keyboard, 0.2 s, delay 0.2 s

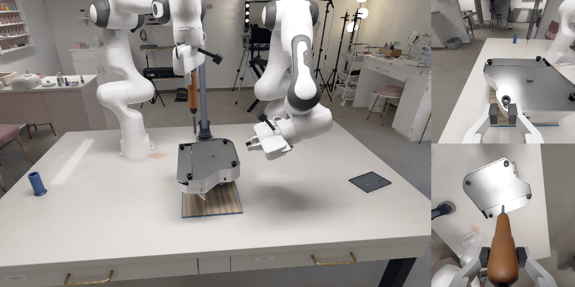R -83 219 865, 2 100 -1, -25 0 -97, 35. L 113 440 809, -95 31 -7, -8 -3 100, 14. Camera 695, -1 47 88, 100 2 0

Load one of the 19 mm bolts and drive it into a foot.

R> a22 f17 w28 q6 x10 L> d39 f15 w8 i1 l5
